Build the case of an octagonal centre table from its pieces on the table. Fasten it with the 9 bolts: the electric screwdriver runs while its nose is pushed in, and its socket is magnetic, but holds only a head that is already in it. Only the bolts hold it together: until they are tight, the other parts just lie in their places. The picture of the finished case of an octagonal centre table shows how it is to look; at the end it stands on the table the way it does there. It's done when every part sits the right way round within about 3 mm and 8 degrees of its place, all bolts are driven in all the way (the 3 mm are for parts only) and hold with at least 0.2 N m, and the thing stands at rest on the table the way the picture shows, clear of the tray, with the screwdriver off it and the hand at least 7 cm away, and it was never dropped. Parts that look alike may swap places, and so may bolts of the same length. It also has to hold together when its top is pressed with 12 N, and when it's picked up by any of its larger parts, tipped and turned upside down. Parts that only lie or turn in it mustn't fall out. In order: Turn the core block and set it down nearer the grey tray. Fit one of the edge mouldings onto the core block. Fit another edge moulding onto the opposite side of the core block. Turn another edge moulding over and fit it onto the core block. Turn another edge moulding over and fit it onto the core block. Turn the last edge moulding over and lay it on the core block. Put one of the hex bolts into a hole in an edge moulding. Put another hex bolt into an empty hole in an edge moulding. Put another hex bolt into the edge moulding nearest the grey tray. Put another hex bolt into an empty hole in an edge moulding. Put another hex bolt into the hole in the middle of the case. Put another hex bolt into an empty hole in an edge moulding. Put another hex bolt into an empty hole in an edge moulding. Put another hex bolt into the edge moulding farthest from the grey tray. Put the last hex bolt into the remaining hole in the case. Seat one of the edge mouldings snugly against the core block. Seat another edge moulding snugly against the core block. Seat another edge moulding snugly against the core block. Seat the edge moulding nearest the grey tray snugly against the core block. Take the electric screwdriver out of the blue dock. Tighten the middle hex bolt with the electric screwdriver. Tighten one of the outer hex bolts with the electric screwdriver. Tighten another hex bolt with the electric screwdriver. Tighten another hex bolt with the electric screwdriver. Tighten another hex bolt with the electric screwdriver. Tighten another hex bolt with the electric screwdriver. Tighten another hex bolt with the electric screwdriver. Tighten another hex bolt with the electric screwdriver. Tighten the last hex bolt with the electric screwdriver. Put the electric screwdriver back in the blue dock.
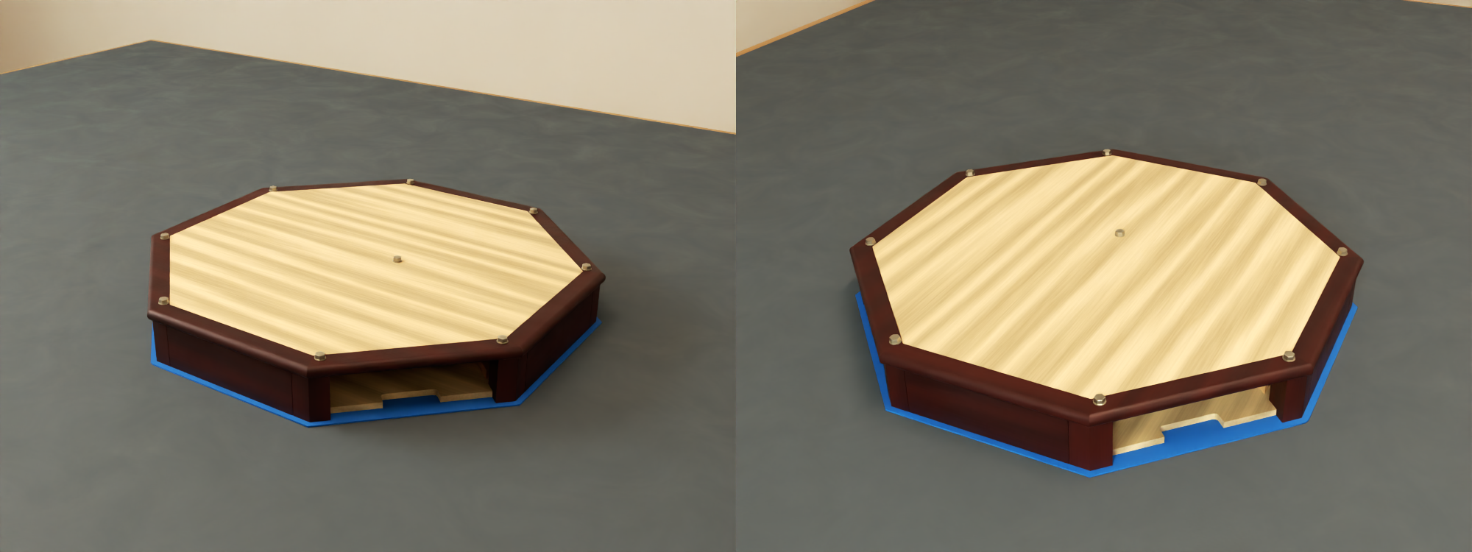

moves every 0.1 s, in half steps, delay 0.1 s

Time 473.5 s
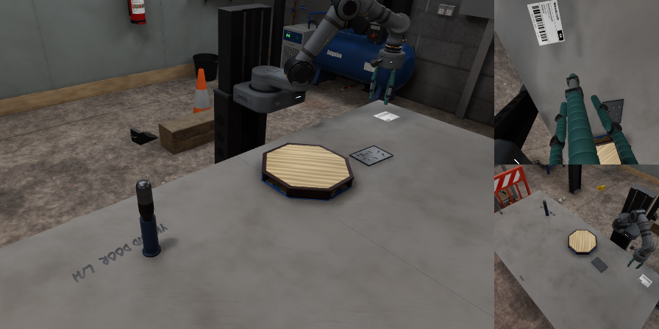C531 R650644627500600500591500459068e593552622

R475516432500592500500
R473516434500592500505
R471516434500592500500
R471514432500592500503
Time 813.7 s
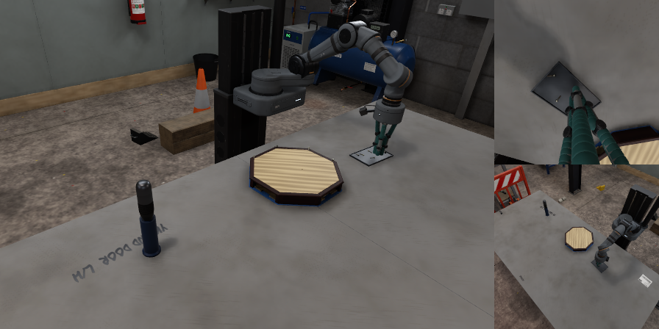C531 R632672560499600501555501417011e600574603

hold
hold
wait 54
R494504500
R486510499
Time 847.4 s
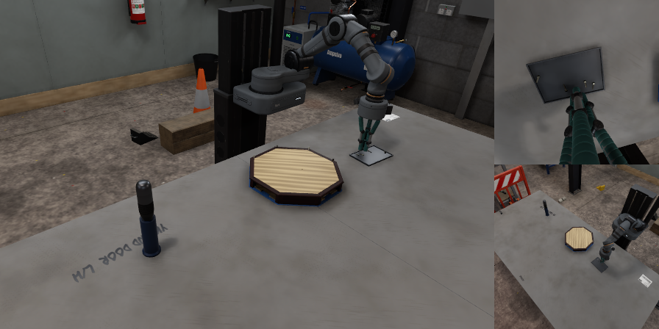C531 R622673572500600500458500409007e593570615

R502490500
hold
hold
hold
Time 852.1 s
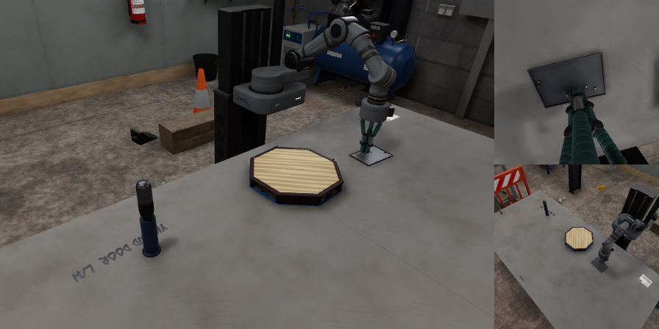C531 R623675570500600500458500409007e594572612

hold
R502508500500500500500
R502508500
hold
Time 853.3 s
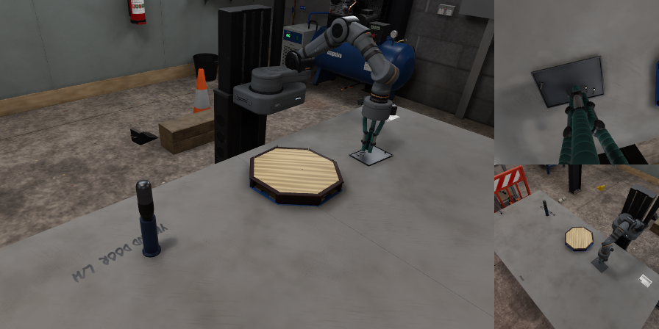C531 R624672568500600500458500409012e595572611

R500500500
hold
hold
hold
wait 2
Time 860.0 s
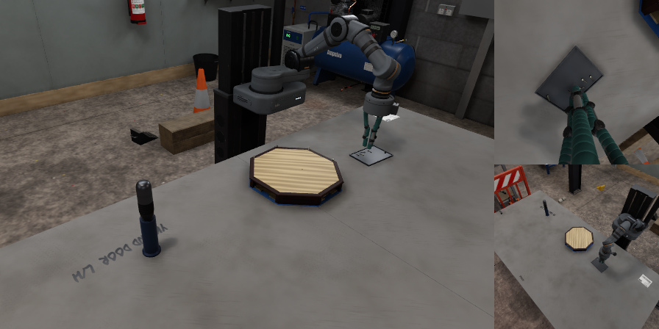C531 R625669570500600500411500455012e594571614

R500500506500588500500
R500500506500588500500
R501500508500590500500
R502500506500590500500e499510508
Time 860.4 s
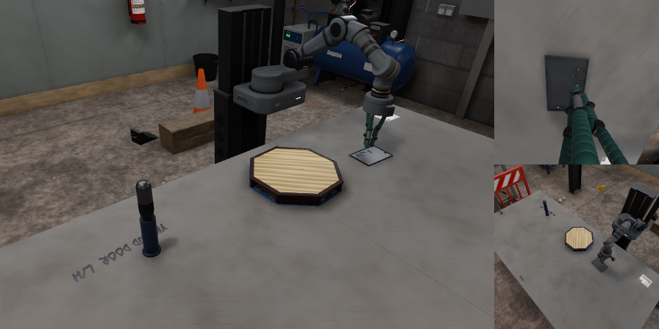C531 R625669571500600500402500521012e594572615

R502500506500588500503
R500500506500588500500
R500500506500590500497
R500502506500588500500
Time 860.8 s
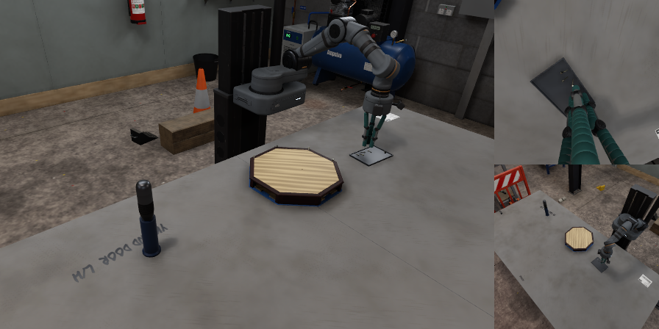C531 R626669572500600500437500578015e594573617

R503500508500586500500
R502500506500582500500e499510508
R500506504500564500500
R500516504500536502500
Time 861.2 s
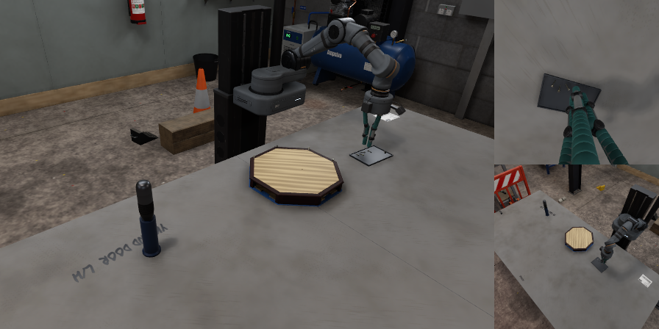C531 R626669574500600500494500600010e593574618

R500518502500514502500
R500510500500504500500
R500502500
hold
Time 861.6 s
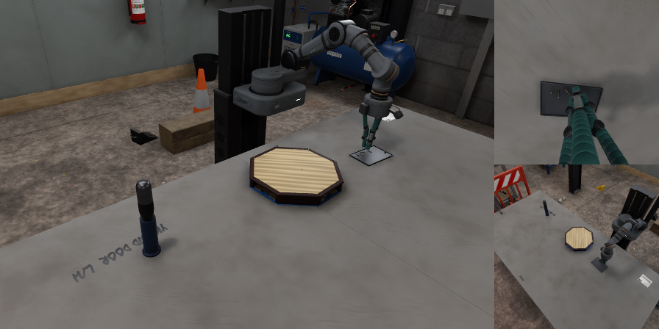C531 R626672574499600500506500600010e594576618

hold
hold
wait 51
R504502498
R510510493500498500500
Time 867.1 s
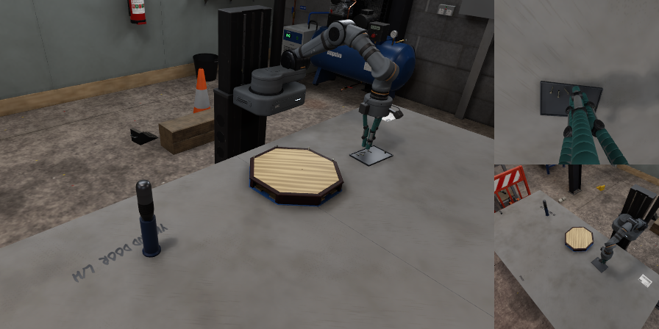C531 R626672574499600500506500600010e594576618

R513516491
R510518493
R504516498
R502510500
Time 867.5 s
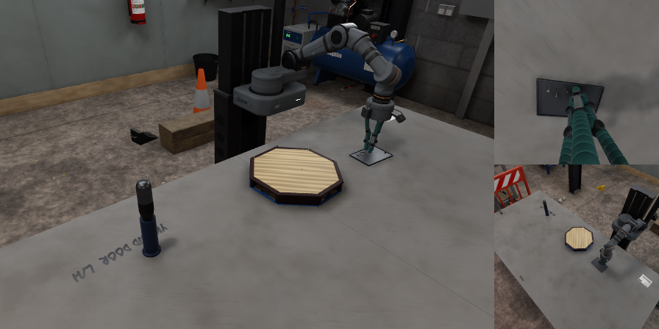C531 R628675573499600500505500600010e596578617

R500506500
R500504500
hold
hold
R500504500500500500495
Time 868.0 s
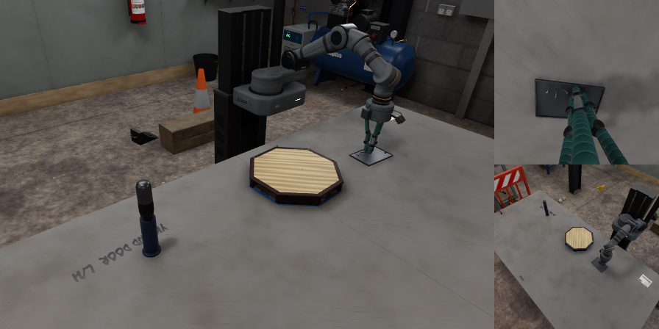C531 R628676573500600500505500600010e596579616

R500504500500500500495
R500504500500500500491
hold
hold
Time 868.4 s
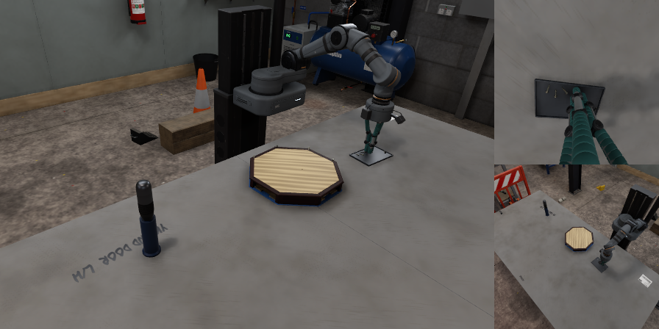C531 R628676573500600500505500600006e596579616

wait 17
R498500500
R500492498
R504484494500506502500
R515486479500522500500
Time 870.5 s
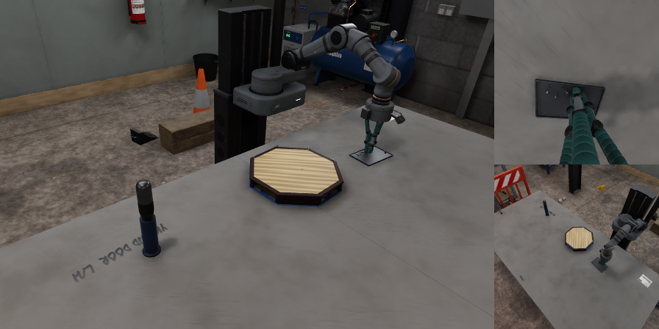C531 R628675573500600500505500600005e596579616

R526496466500538500500
R531500458500544500500
R529502460500542500500
R518504475500528498500
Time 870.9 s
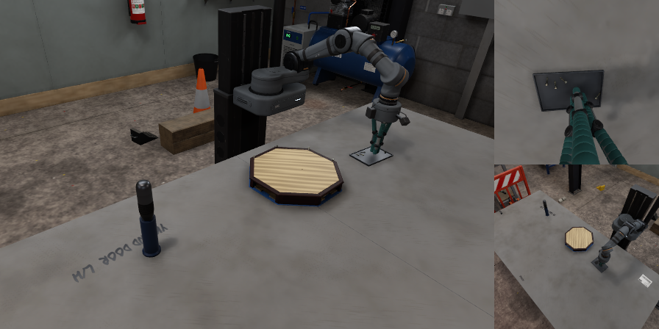C531 R633674566499600500529500596005e600582611

R509508487500512498500
R506508496
R504508498
R502506498
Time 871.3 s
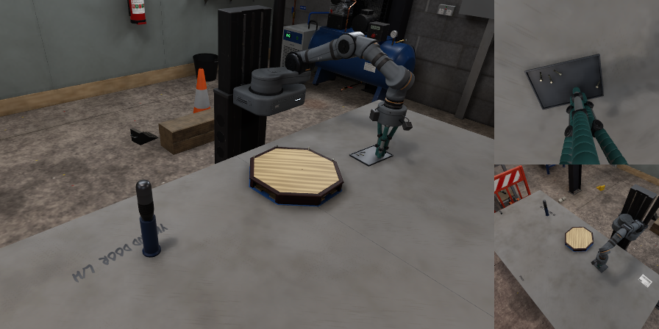C531 R636675562499600501541500591005e602585607

R500504500500502500514
R500502500
hold
R502504498500500500493
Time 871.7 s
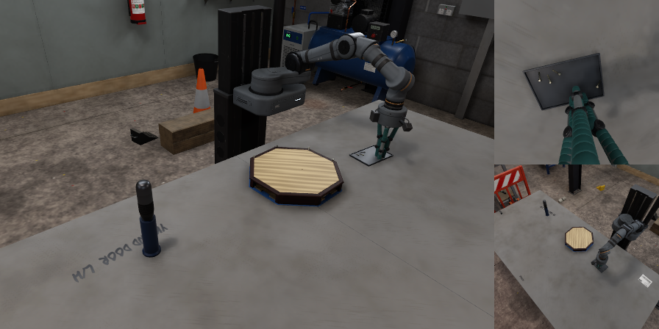C531 R636676562499600500542500591015e602585607

hold
hold
R500502496
R500502496
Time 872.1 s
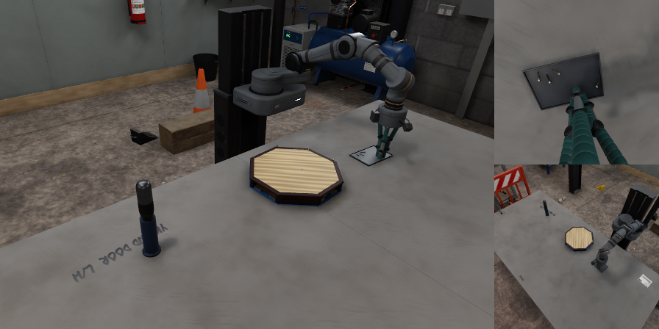C531 R636676562499600501542500591007e602585607

R502502496
hold
R502500496
hold
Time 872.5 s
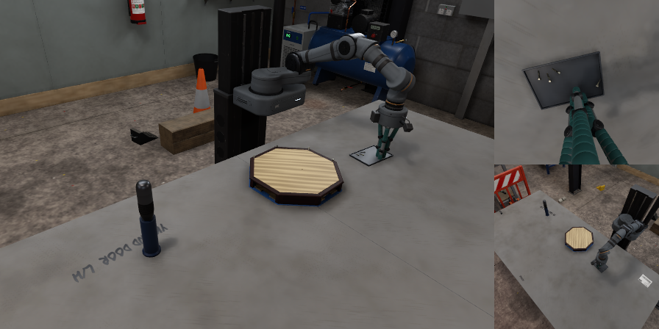C531 R636676561499600501542500591008e602585606

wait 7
R502500496
hold
hold
hold
hold
hold
R504498496
hold
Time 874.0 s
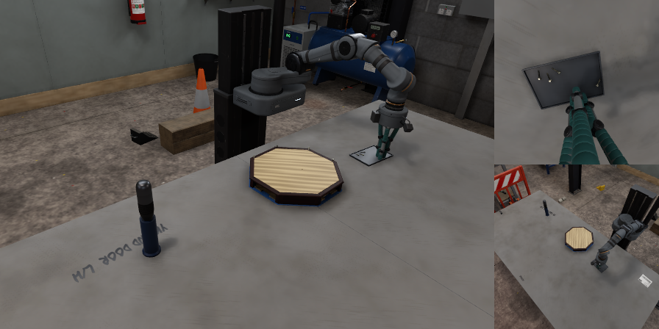C531 R636676561499600501542499591008e603586606

R504496496
R504494496
R502494496
R502494494
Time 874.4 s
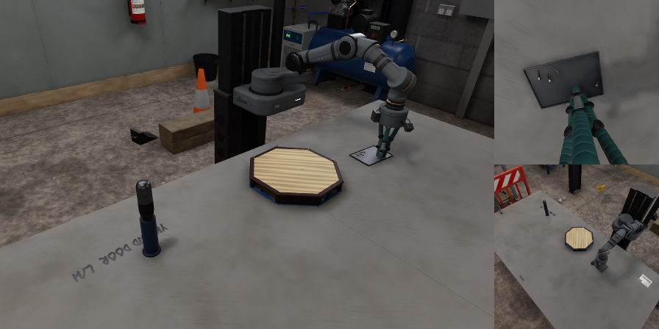C531 R637675561499600501542499591008e603585606

hold
R504496494
hold
R504496494
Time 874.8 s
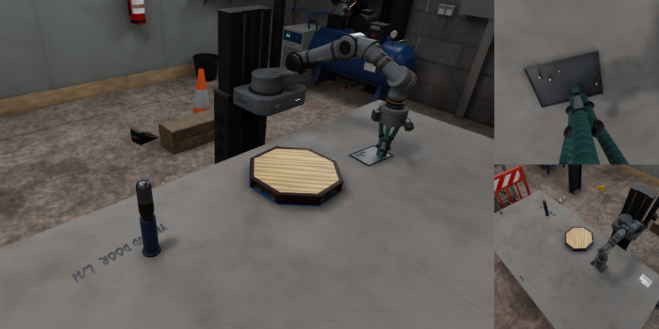C531 R637674561499600501542499591009e603585606

hold
hold
R500498498
R502498498
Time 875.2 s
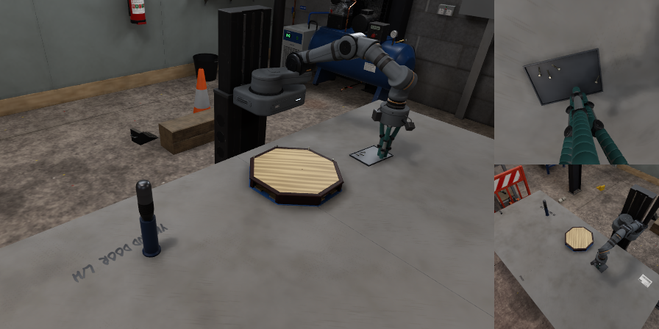C531 R637674560499600501542500591007e603585605

hold
R502500500
R502500500
hold
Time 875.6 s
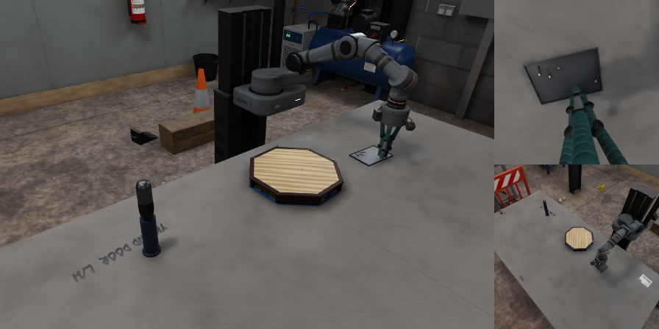C531 R637674560499600500542500591007e603585605

R500502500
R500502500500498500497
hold
R500502500500500500500
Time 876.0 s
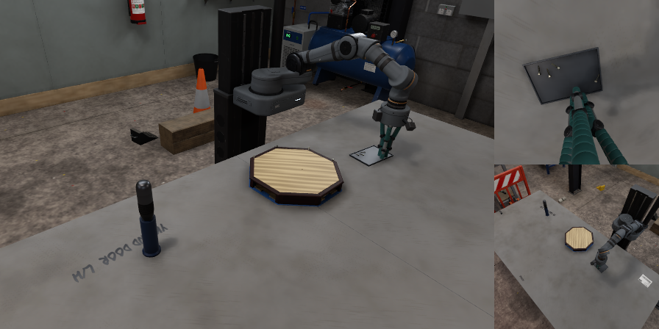C531 R637674560499600500541500591008e603585605

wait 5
R500500500
R500498500
R500496500
R500490500
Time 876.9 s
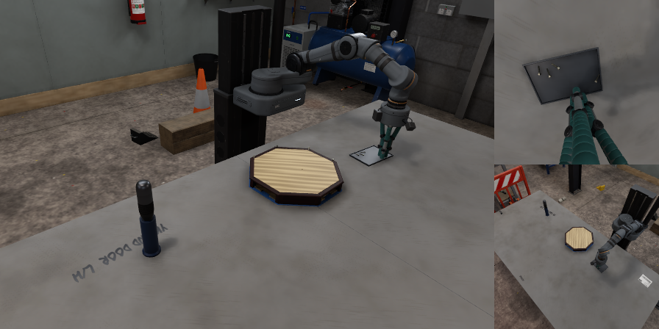C531 R637674560499600500542500591006e603585605

R500488500
R500488498
R500490498
hold
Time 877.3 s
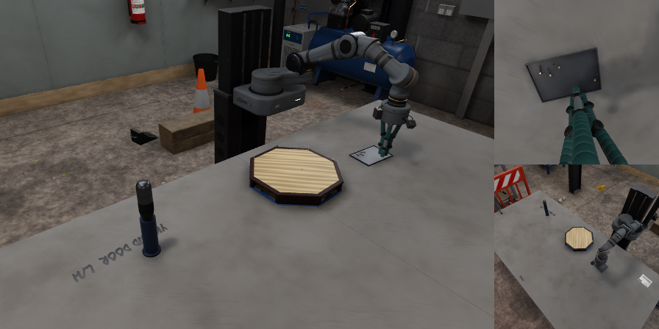C531 R637672560499600500542500591006e603584605

hold
hold
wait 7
R500504502
R498510504
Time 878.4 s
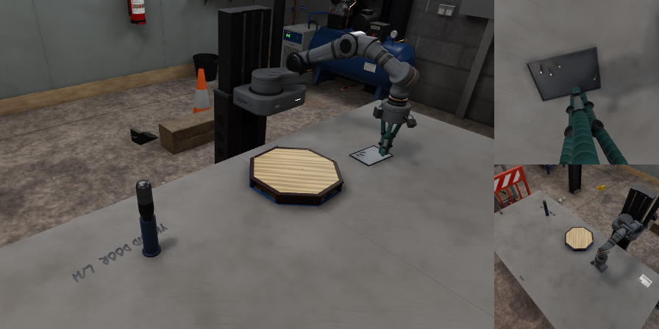C531 R637671560499600500542500591006e603583605

R496516506
R498514504
R500508502500500500505
hold
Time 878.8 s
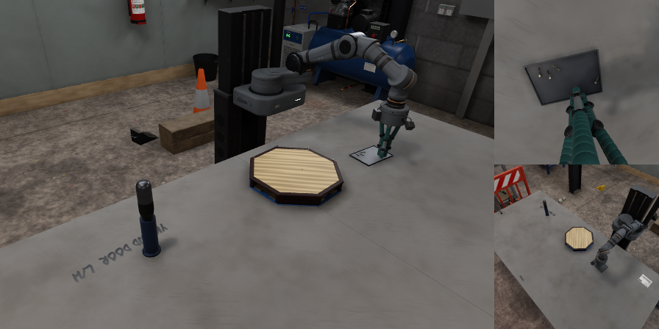C531 R637674561499600500542500591007e603584606

R498500500
R498500500500500500497
hold
R500502502
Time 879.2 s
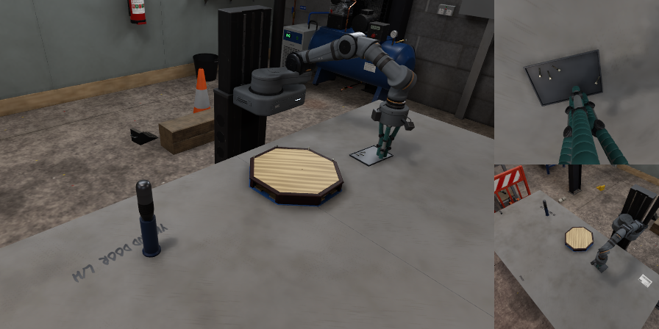C531 R637674561499600501542500591007e603585606

R498506504
R496506504
R496508504
R498510504
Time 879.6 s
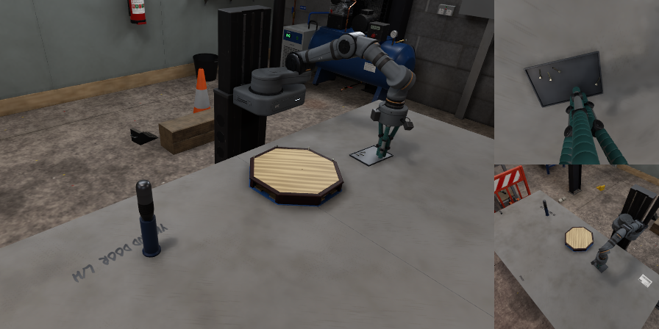C531 R636674561500600500542500591007e602584606

R498512504
R496512506
R496512506500500502504
hold
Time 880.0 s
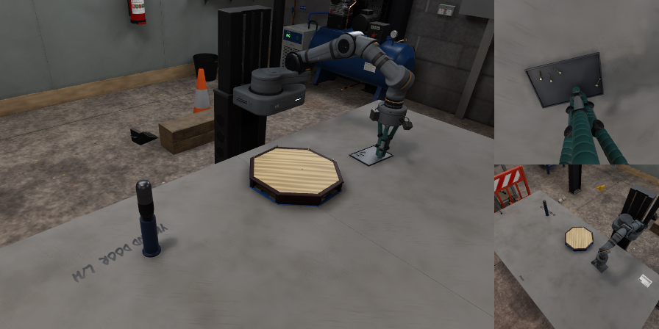C531 R636674562500600500542500591008e602584607

hold
hold
R498508502
R498504504
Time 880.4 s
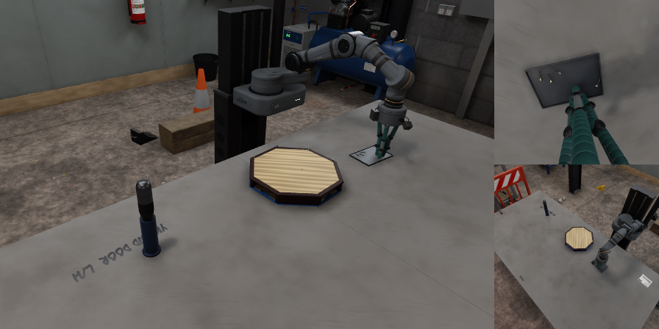C531 R636675562500600500542500591011e602584607

R498500504
R498494504
R498488504
R495486508
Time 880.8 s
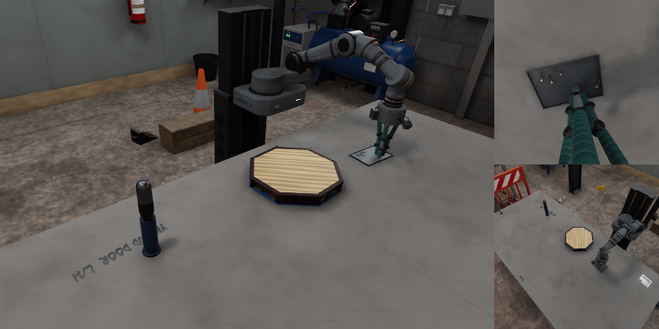C531 R635674563499600500542500591011e602583608

R493490509
R496494506
hold
hold
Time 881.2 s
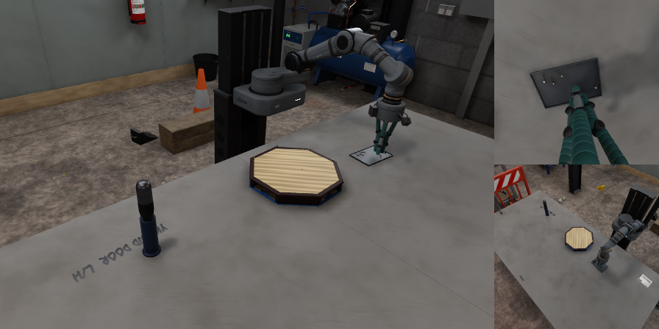C531 R634672564499600500542500591011e601581609

hold
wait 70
R500496500
R500486500e496500502
R500484500
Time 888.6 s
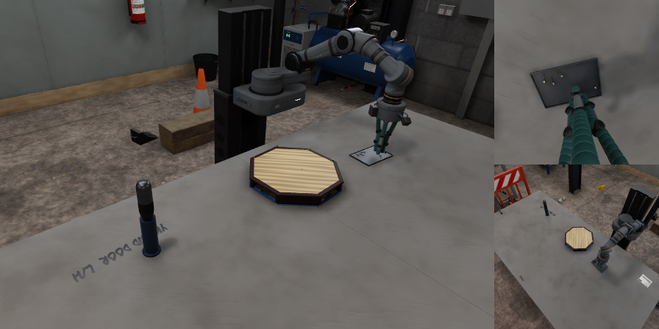C531 R634671564499600500542500591011e601581609

hold
hold
hold
hold
hold
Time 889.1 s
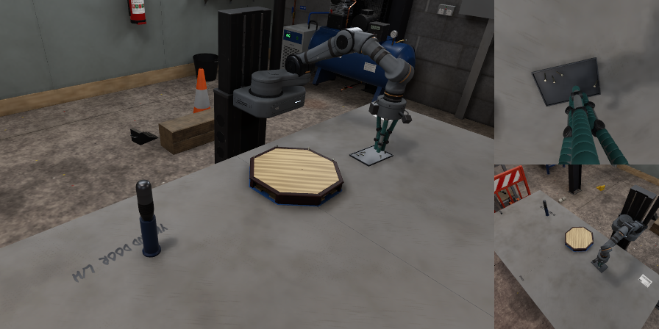C531 R634669564499600500542500591011e600581610

hold
B500503500
B500513500
B500529500
B500542500
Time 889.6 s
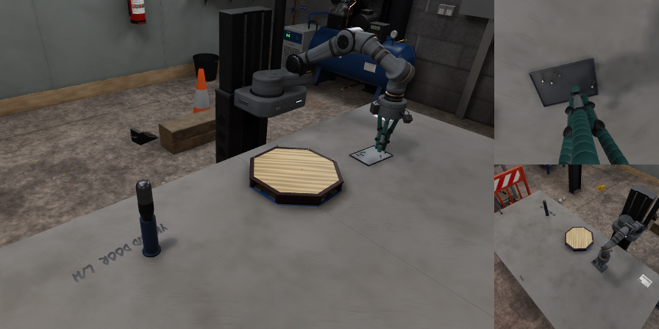C531 R637669566499600500542500591011e602581611

B500549500
B500548500
B500540500
B500525500
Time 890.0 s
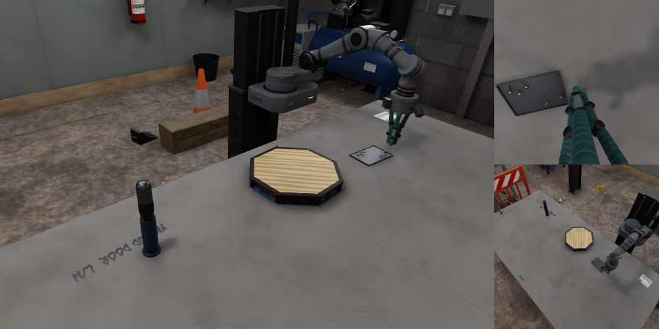C531 R653670580499600500542500591011e617581624

hold
hold
hold
hold
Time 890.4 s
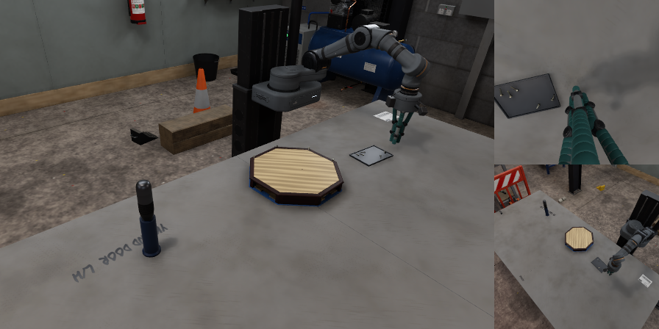C531 R655669582499600500542500591011e622581628

hold
hold
hold
hold
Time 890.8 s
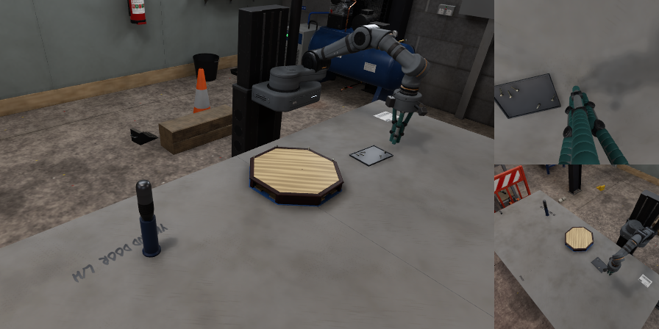C531 R655669582499600500542500591011e621581628

hold
hold
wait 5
R494500494500508500500
R481500483500526500500
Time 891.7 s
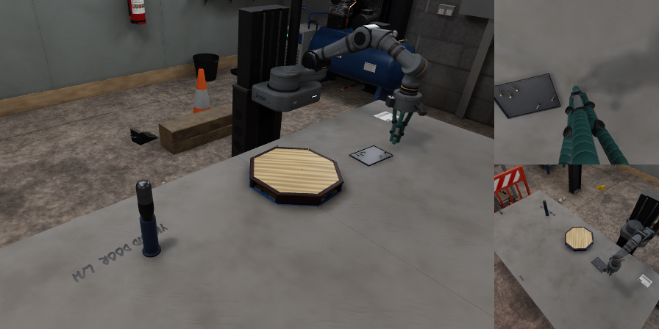C531 R656669582499600500542500591011e621581628

R465498466500546500500
R450498451500566500500
R440498444500576500500
R438498444500578500500
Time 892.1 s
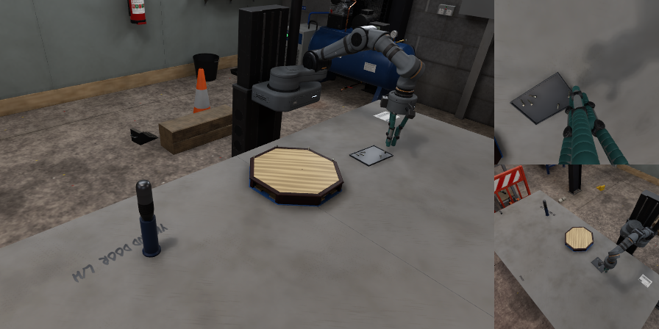C531 R647669574499600500574501567011e618582624

R451504455500564500500
R472516474500536500500
R489518491500514500500
R498510498
